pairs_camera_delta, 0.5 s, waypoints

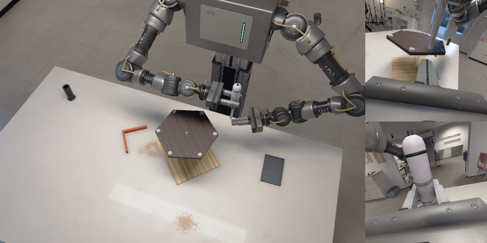R 224 -86 1279, 95 25 -20, -32 79 -53, 34. L 234 3 1421, -98 12 13, -3 -83 55, 2. Base. Camera 1402, -3 -56 -83

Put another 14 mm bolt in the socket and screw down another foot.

R: position x=+0 y=-1 z=+0 grip=-34 | L: position x=-5 y=-3 z=-5 rotation rx=+0.1 ry=+0.0 rz=+0.0 grip=+2 | base forward=+0 left=+0 turn_left=+0.0
